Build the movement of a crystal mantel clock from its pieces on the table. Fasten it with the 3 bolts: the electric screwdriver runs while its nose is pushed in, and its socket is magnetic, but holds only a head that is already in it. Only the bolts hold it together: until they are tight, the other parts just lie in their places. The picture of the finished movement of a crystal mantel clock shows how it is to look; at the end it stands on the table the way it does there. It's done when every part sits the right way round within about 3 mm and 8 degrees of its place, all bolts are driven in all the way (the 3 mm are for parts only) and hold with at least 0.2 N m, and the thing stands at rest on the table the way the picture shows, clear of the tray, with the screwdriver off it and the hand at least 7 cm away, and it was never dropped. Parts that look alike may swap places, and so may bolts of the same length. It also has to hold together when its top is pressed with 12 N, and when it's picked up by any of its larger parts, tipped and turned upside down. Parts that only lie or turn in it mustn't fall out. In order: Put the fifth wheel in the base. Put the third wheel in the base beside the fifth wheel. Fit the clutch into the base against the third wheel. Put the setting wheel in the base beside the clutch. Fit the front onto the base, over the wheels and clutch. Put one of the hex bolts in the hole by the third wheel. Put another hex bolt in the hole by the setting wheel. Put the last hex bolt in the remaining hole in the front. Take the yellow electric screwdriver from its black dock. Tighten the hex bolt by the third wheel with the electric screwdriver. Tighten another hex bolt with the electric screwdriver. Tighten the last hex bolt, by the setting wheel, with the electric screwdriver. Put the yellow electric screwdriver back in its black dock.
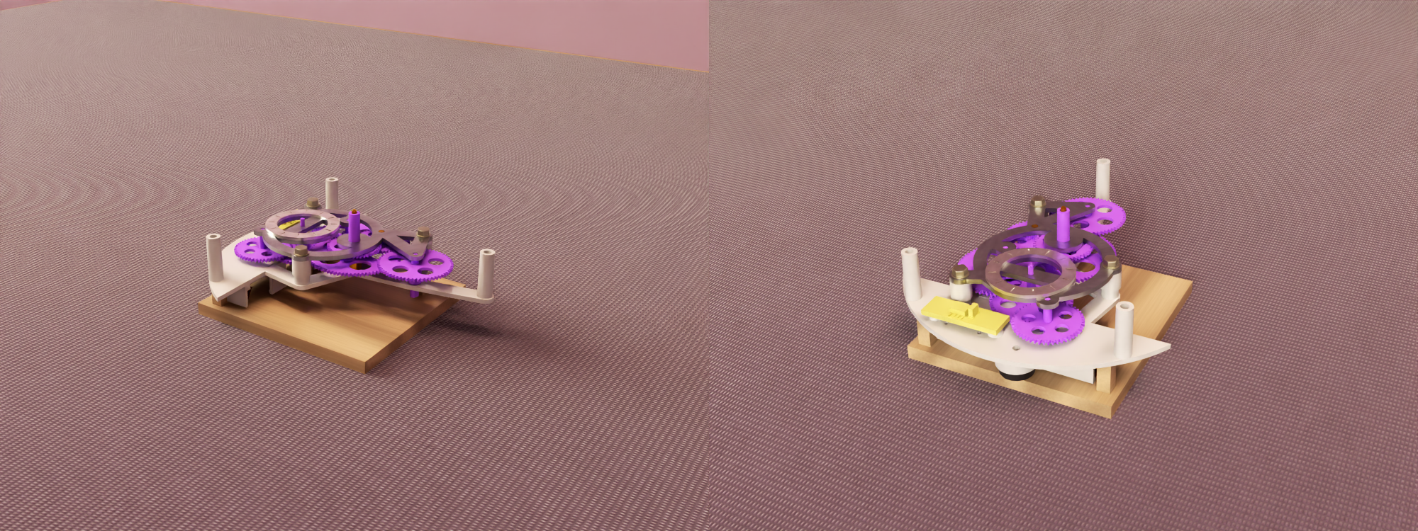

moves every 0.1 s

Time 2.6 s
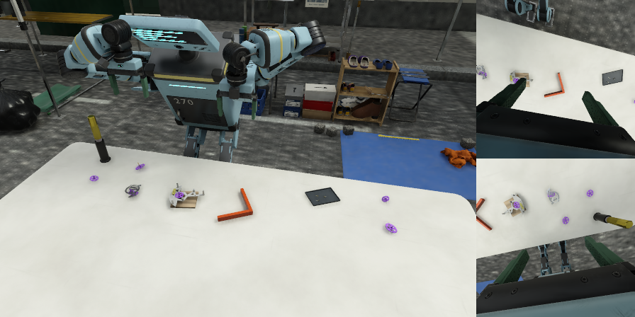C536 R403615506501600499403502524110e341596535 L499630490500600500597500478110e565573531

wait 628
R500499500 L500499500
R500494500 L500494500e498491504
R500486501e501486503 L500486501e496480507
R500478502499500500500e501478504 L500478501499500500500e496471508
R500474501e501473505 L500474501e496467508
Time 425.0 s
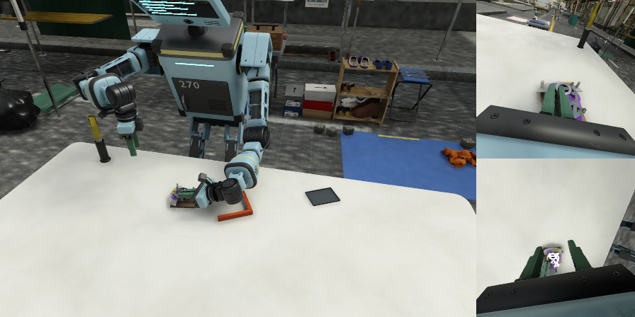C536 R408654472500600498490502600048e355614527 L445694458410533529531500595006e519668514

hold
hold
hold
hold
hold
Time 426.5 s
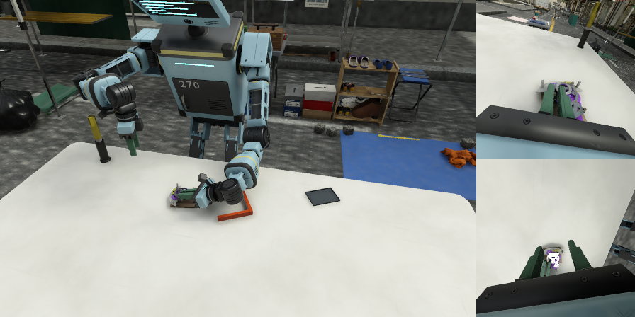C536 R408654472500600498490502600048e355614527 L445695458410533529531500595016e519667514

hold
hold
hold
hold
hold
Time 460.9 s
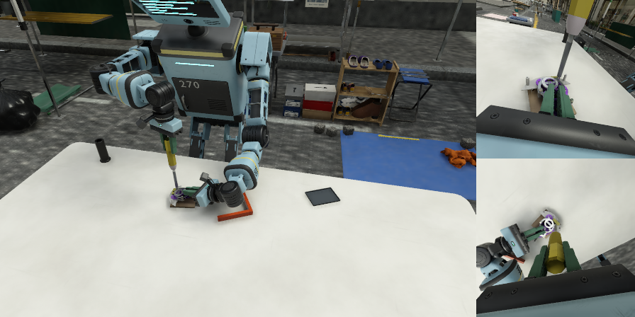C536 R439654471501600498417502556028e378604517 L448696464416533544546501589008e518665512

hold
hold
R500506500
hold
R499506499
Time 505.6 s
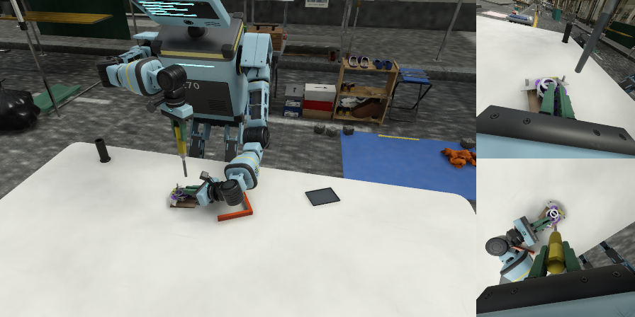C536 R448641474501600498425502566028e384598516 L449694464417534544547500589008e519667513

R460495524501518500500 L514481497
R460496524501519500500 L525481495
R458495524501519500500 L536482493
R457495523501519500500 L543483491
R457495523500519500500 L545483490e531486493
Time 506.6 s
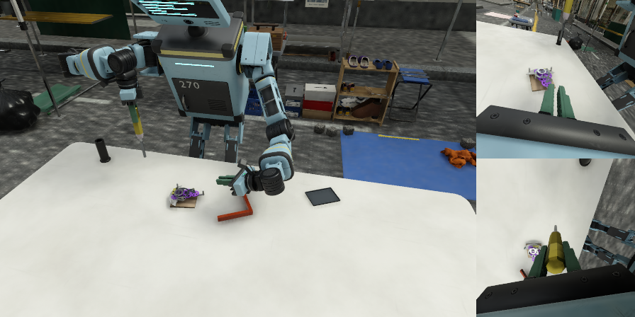C536 R402636499500600498487502599028e338598541 L482677457417534544546500589008e543659509

R456494523501519500500 Le503496499
R457495522500519500500 L500500500
R459495522500519500500
R460496522501519500500
R459495522501518501500e481499542
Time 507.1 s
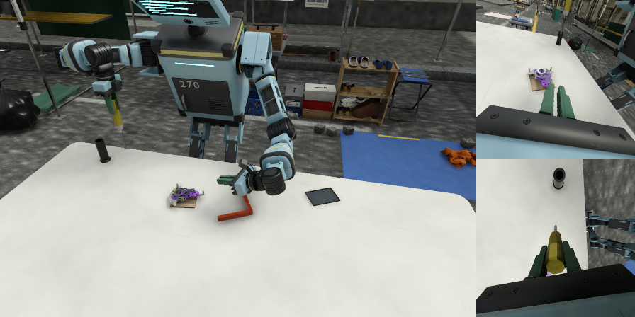C536 R379634512500600498524502597028e323599563 L482676457417534544547500589008e544658508

R459495522500518501500 Le499501500
R458494522500519500500e486501544
R458496524501519500500 L500503501501500500500e501505500
R458492523500519500500
R462497522501517500500
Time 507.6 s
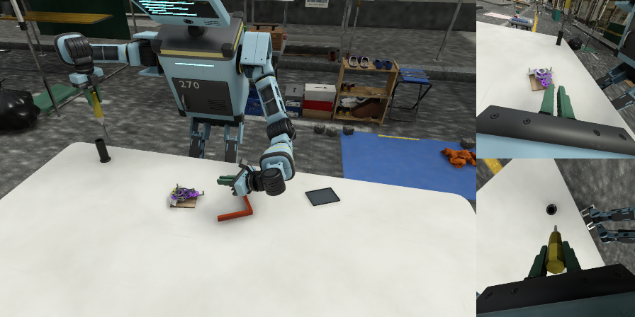C536 R356632524499600500557501582028e316601587 L482677457417534544547499589008e544658508

R468494517499514501500
R477497512500510501500
R488499506501506500500
R496500502
L500500500
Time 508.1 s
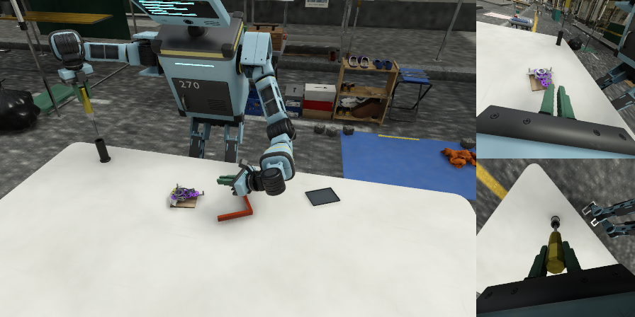C536 R345630530499600500569501572028e315601597 L482676457417534544546499589008e544658508

hold
hold
R500499500
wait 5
R500501500
R500504500
R500511500
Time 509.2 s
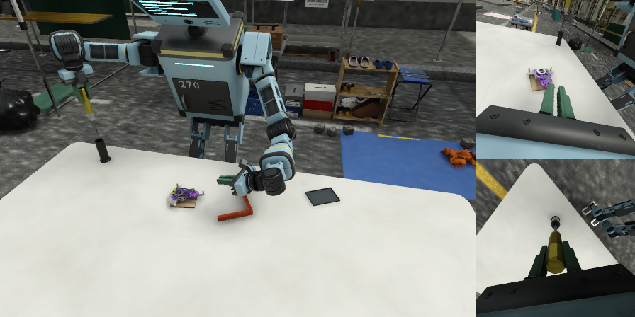C536 R345631530499600500569501572028e315602597 L482676457417534544546499589008e544658508

R500520500
R500528500
R501533501499500500500
R501536501
R500536500
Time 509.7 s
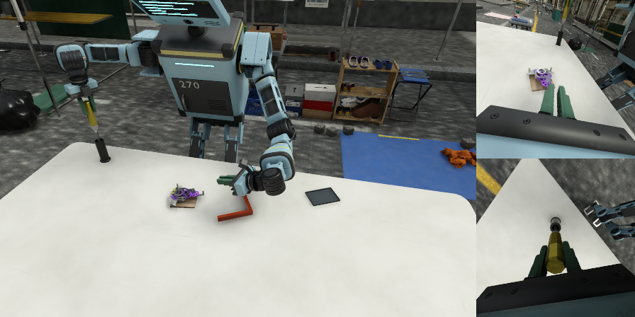C536 R345647530499600499569502572028e315605601 L482676457417534544546499589008e544658508

R499532500
R500526500
R500519500
R500513501
R500508501
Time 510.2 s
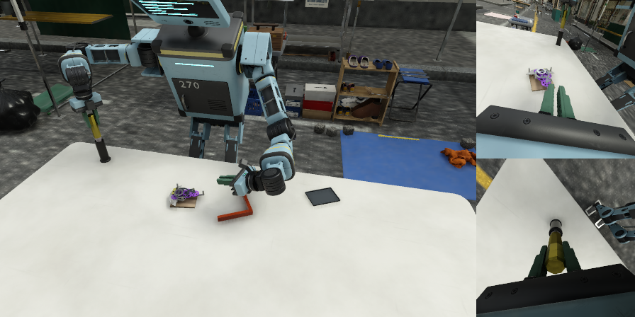C536 R345661530499600499569502572028e315607602 L482676457417534544546499589008e544658508

R500504501
R500502500500500500518
hold
hold
hold
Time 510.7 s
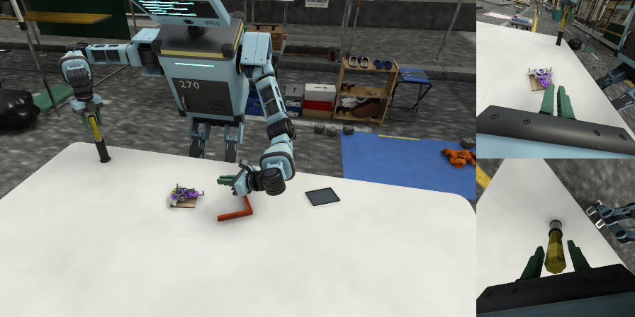C536 R345662530499600499569502572046e315607602 L482676457417534544546499589008e544658508

hold
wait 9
R500499500 L500500500500500500538
R500495500
R500488500
R500478500
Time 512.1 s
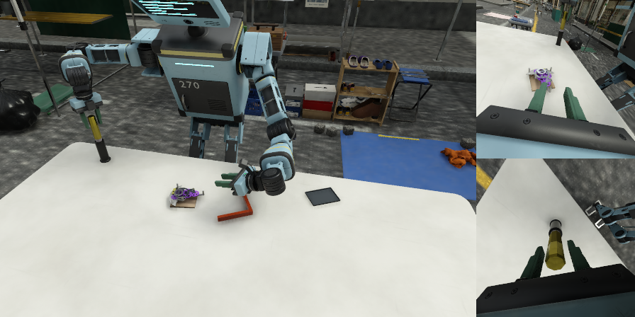C536 R345660530499600499569502572046e315607602 L482676457417534544547499589041e544658508

R500471499e500492497
R500469499
R500472499
R500481500
R500488501
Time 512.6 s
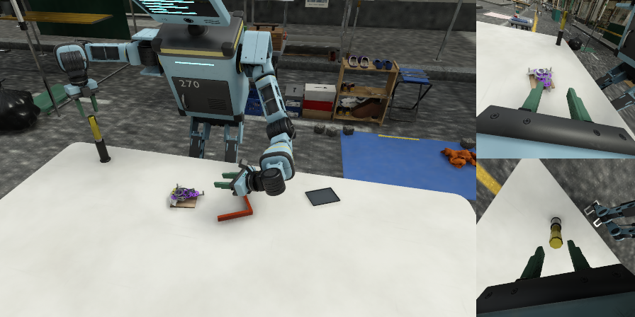C536 R345646530499600499569502572046e315604601 L482677457417534544547499589046e543657508

R500495501
hold
hold
hold
hold
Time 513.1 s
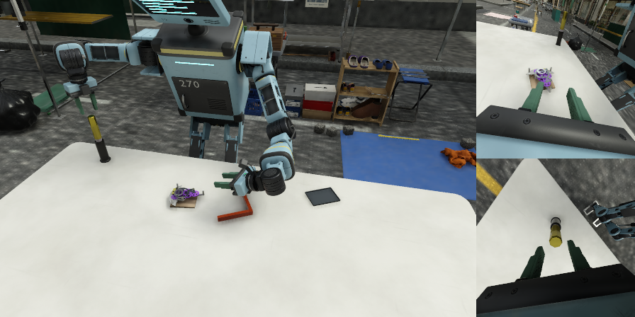C536 R345644530499600499569502572046e315603601 L482676457417534544546499589046e543657508

hold
hold
hold
hold
hold
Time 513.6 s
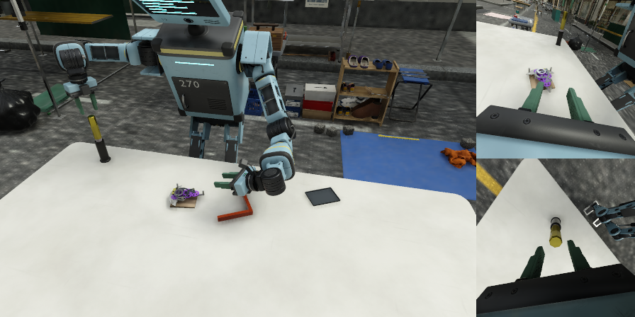C536 R345644530499600499569502572046e315603601 L482676457417534544546499589046e543657508

done
